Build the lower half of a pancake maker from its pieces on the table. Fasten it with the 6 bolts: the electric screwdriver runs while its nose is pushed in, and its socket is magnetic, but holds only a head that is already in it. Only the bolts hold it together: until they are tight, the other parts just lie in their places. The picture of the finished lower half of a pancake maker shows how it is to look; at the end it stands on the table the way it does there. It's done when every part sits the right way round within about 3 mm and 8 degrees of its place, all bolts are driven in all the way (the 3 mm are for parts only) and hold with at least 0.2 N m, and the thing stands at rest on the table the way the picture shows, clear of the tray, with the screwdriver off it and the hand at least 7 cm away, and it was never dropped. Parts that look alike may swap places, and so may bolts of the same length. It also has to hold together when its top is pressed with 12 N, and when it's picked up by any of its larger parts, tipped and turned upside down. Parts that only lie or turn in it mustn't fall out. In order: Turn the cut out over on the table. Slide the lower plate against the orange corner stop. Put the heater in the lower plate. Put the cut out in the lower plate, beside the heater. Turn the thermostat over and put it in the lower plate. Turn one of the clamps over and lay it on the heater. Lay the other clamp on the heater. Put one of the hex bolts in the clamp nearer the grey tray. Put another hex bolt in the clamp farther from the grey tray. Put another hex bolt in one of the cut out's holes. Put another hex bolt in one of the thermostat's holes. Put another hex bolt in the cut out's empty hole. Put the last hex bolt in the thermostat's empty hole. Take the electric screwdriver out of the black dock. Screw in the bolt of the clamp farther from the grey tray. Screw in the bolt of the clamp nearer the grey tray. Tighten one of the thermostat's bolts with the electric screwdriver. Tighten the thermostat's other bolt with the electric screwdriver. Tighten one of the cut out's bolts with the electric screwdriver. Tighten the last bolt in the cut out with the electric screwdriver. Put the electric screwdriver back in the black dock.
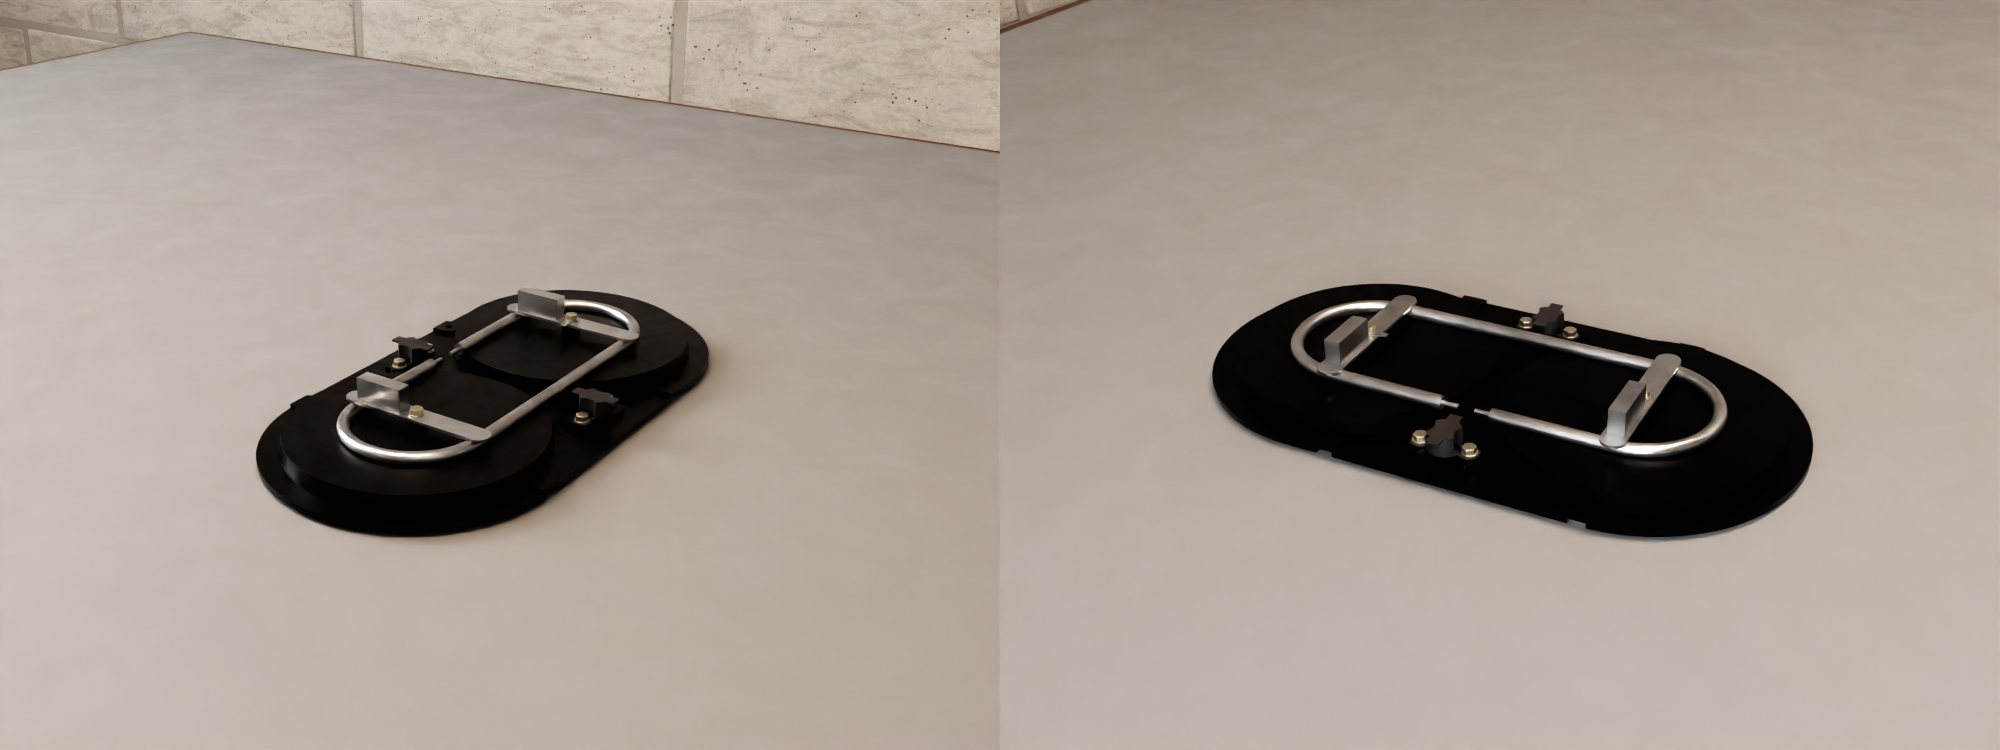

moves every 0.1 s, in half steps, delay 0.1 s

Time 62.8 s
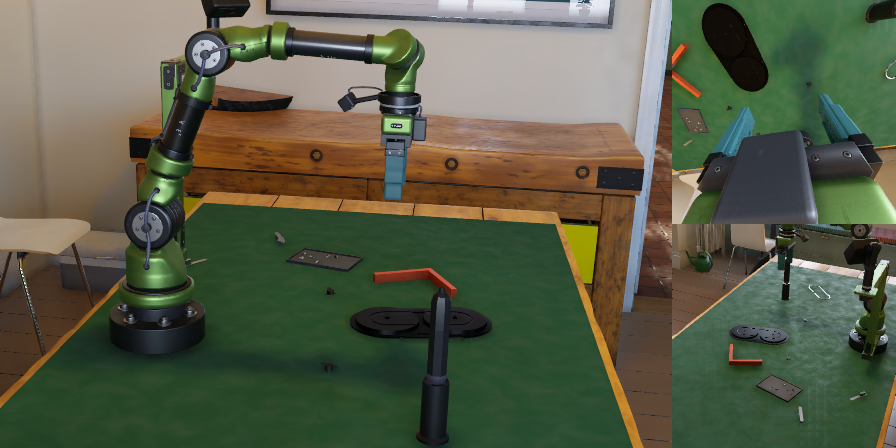C517 R527599631500600500488500401094e450545641

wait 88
R500506509
R500516518500498500500
R498530538500494500500
R494546558500490500500
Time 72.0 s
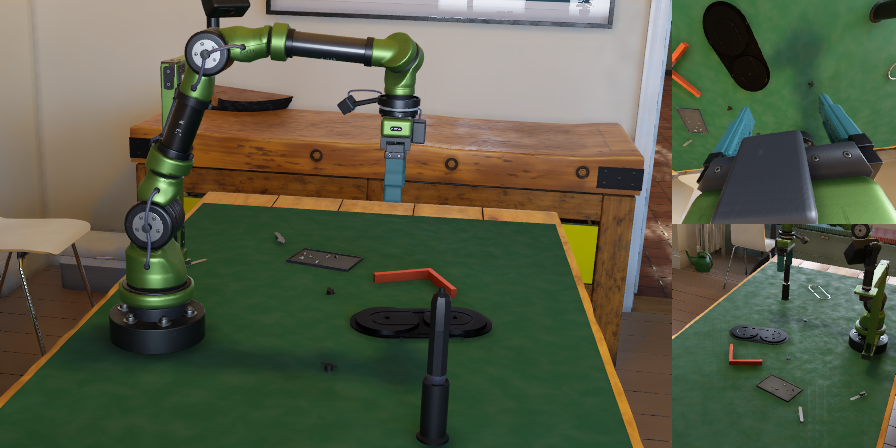C517 R527601633500600500489500401094e449544641

R492558572500488500500
R492564577500486500500
R492566581500486500500
R489566580500486500500
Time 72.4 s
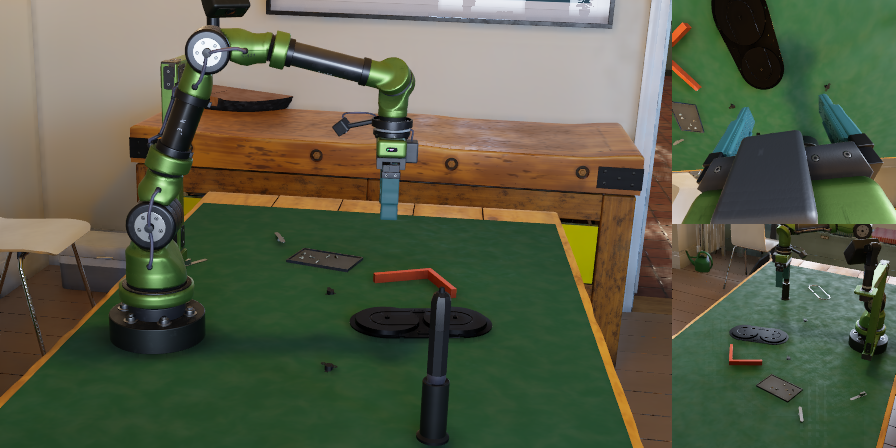C517 R525614649500600500498500400094e448544644

R487568581500486500500
R489570580500486500460
R494572580500486500460
R495572584502488499460
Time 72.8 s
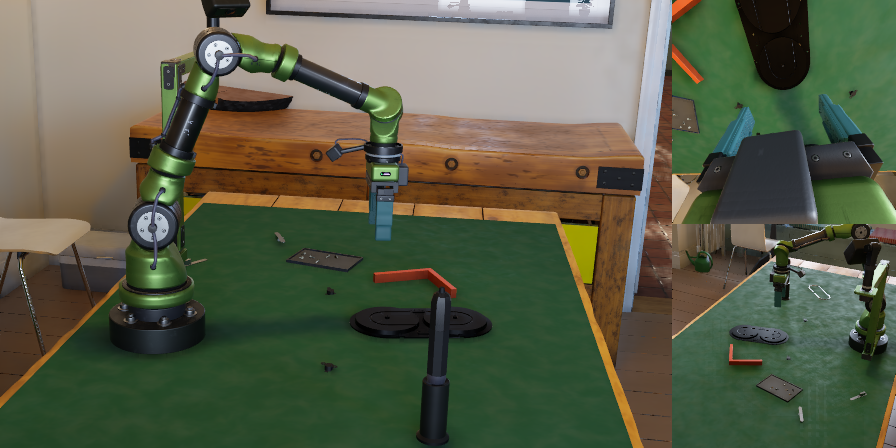C517 R523628666499600499508499400094e451545647

R495572584502488499460
R495572582500486500460
R495570582500486500461
R495568582502486499500
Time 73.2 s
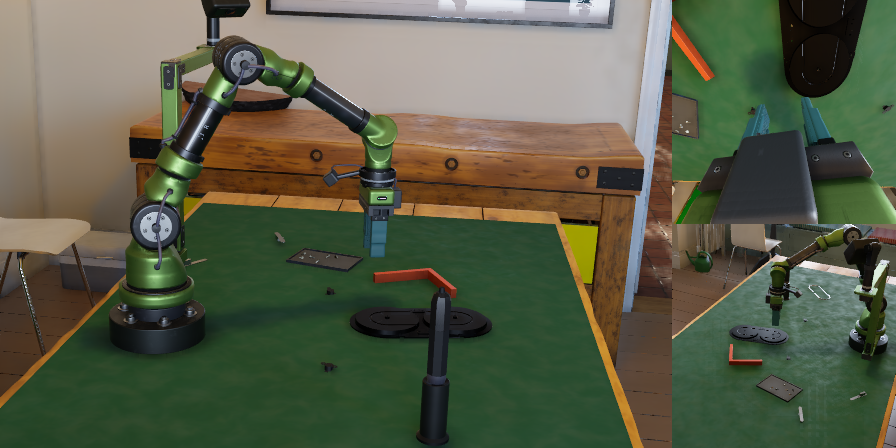C517 R521644684499600499518499402041e459549653

R490568578502486499500
R486568569500488500500
R490562553500492500500
R496556537502494499500
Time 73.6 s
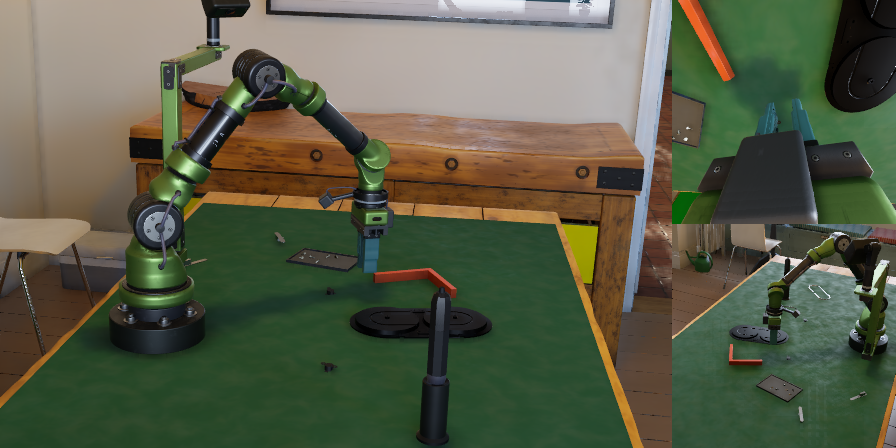C517 R519659700499600499527499404023e467556661

R500542520
R499528507
R500512500
R500504500
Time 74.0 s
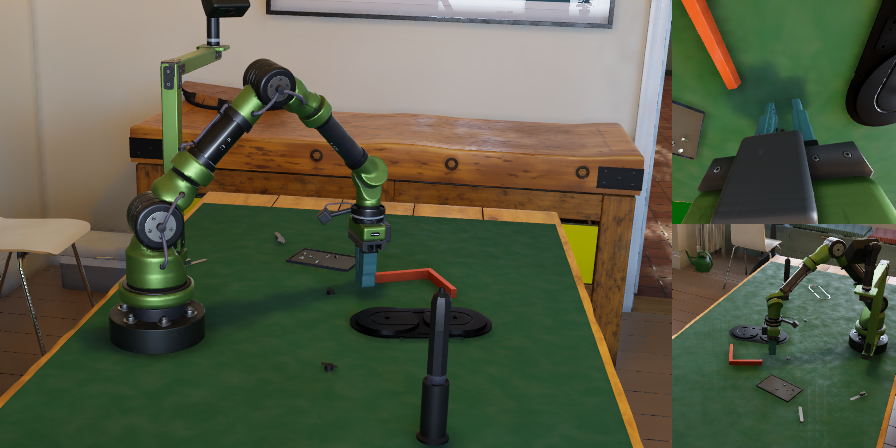C517 R519667703500600500529500404023e472560666

hold
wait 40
R500494500
R500486500
R496476500500500496500
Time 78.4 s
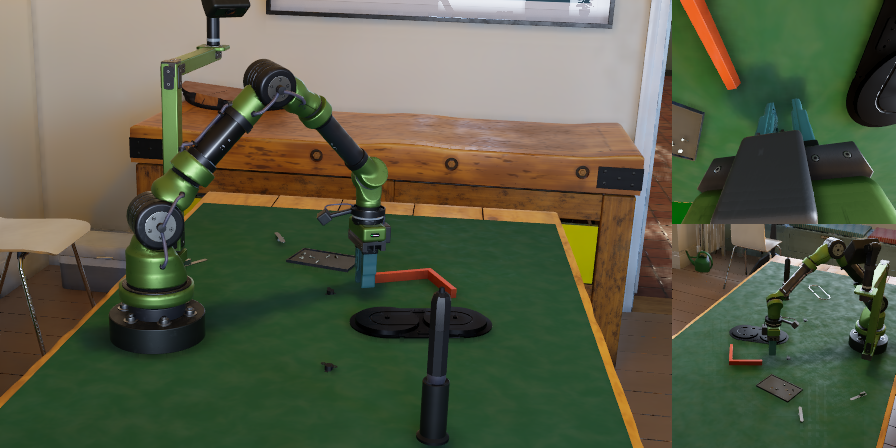C517 R519667703500600500529500404023e472560665

R486470498503500492514
R463472497505500482500
R444478498507500472500
R437494497510500469500
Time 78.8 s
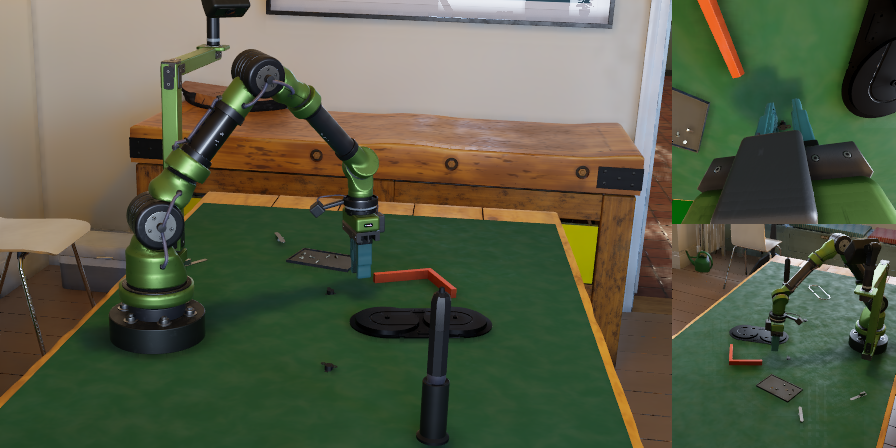C517 R515661703507600502529500404023e465555663

R440510495510500469500
R453524500508500479500
R472530502506500488500
R487528500502500495500
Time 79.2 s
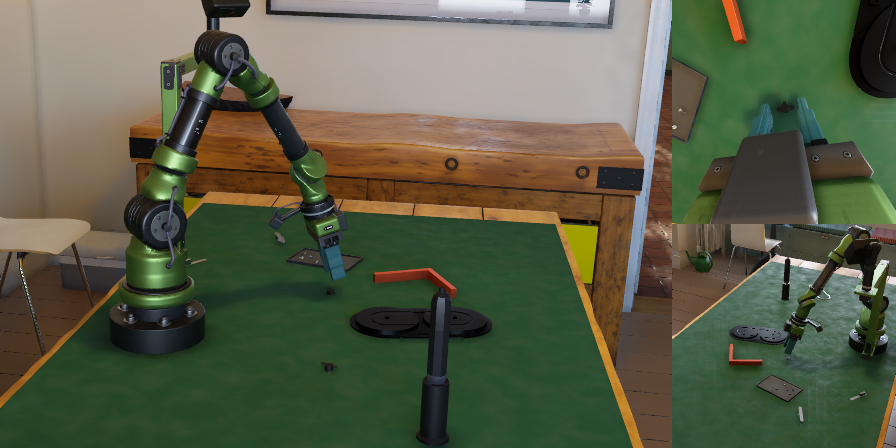C517 R503662702527596508529500404037e451547664

R493520499
R497512499
hold
hold
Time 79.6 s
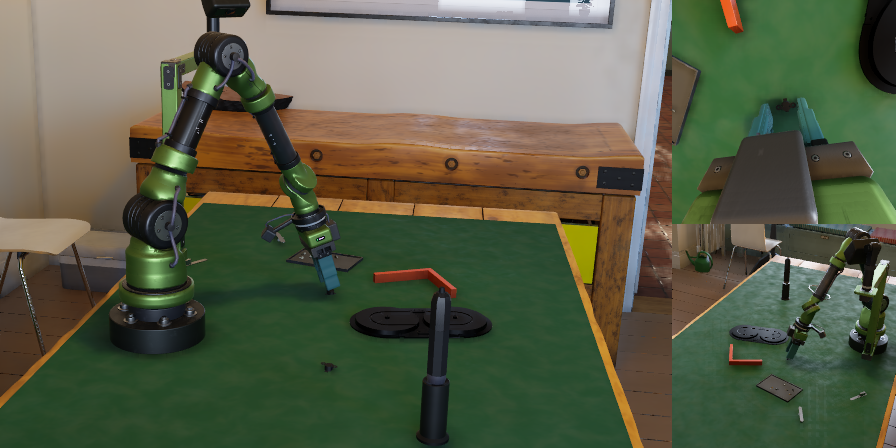C517 R501667702530595509529500404037e451549667

hold
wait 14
R500504500
R501510497
R498516496
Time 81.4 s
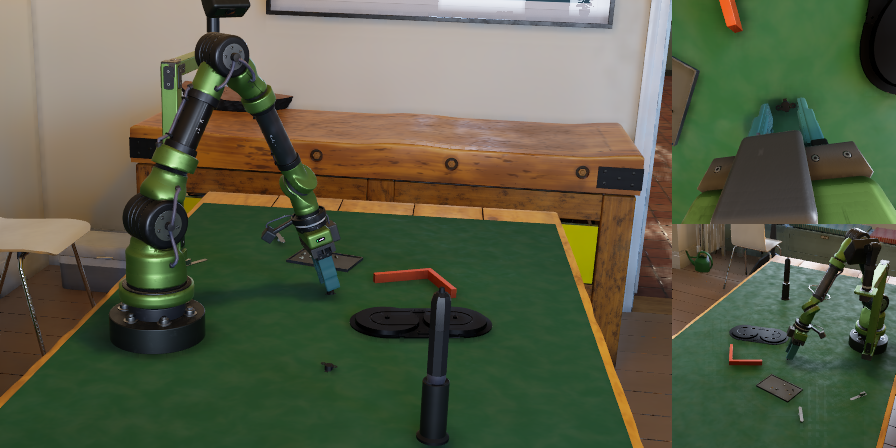C517 R501667702529595509529500404037e451549668

R496518497
R497516499
hold
hold
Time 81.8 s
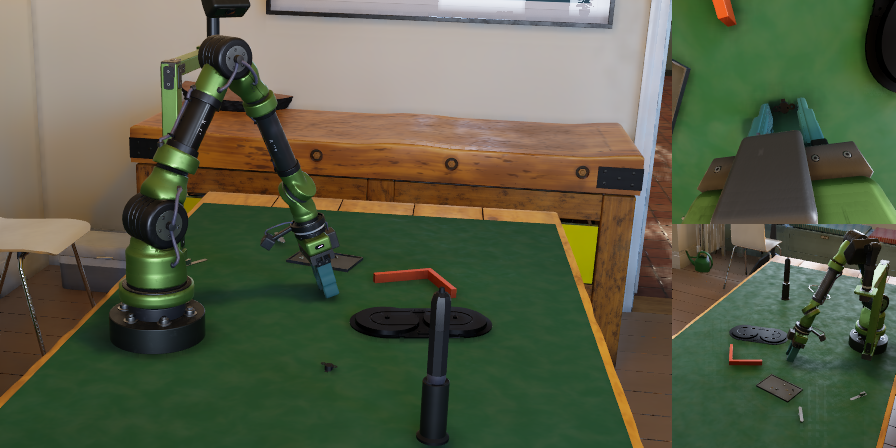C517 R501671702529595509529500404037e452550670

hold
R500500500500500500489
hold
hold
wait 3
